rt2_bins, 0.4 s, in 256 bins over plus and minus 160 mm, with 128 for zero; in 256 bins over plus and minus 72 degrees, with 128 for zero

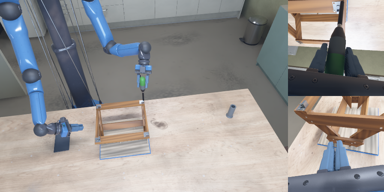R 561 -105 938, 0 86 -51, 100 1 1, 7. L 571 313 1097, 53 -37 -76, 58 81 1, 38. Base. Camera 1428 -93 2051, -60 29 -74, 46 89 -3

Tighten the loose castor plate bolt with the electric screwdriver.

0 128 128 128 128 128 128 232 128 128 128 128 128 128 178 128 128 128
